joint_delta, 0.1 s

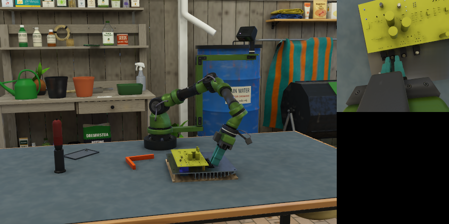R joints -56 64 -56 73 1 87 77, 468 141 51, -4 -42 -90, -100 9 0, 13. Camera 1863 -316 510, -97 19 -17, 19 98 -1

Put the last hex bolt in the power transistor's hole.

R501496499499496505497500
